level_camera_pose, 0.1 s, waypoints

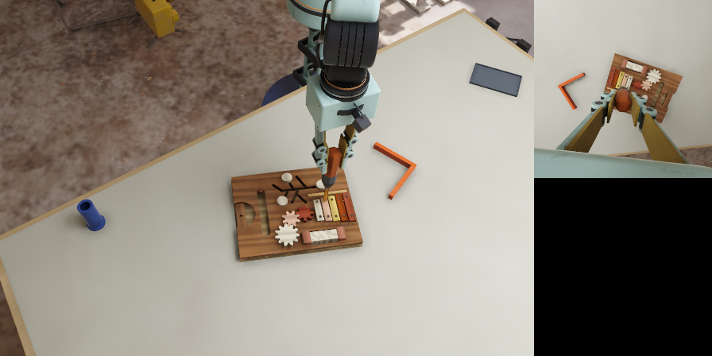R 137 878 627, 1 100 -1, -95 1 -30, 33. Base. Camera 1103, -1 83 55, 100 1 0
R534719407501600499405501470033 B500500500

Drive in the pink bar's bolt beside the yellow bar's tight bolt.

R534720407501600499402501479000
